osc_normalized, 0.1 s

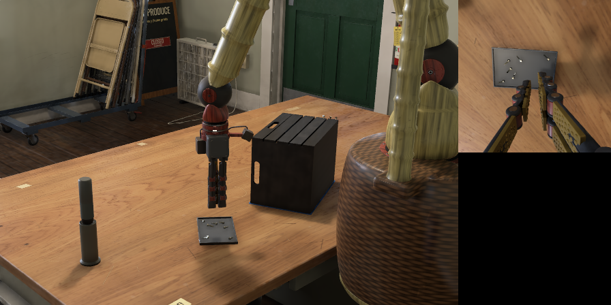R 457 228 105, -1 -1 -100, -84 54 0, 12. Base. Camera -644 1264 778, 67 -66 -34, -70 -72 1

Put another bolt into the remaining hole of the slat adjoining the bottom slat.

[-0.008, 0.041, -0.099, 0.003, 0.001, 0.052, 0.82, 0.000, 0.000, 0.000]
